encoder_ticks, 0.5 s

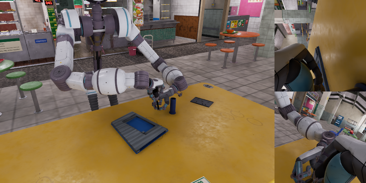R joints 76 17 -71 82 109 -65 -56, 601 193 937, -25 25 -93, -25 91 32, 24, tips 22 31 153, 35 74 155, 9 77 154. L joints 21 41 -12 97 103 -76 -150, 578 229 806, 59 -59 -55, 71 70 0, 0, tips 25 -51 133, 28 -67 135, 9 -56 81. Torso joints 518. Base. Camera 1529 -368 1458, -83 38 -42, 43 90 -3
2913,2245,1241,2976,3294,1307,1415,24,22,31,153,35,74,155,9,77,154,2292,2510,1908,3151,3224,1188,346,0,25,-51,133,28,-67,135,9,-56,81,518,0,0,2048

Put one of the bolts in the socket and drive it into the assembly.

2922,2296,1201,3067,3184,1456,1715,9,24,64,142,32,60,150,8,61,147,2291,2511,1907,3151,3224,1189,346,0,25,-53,132,28,-64,133,9,-56,80,519,0,0,2048
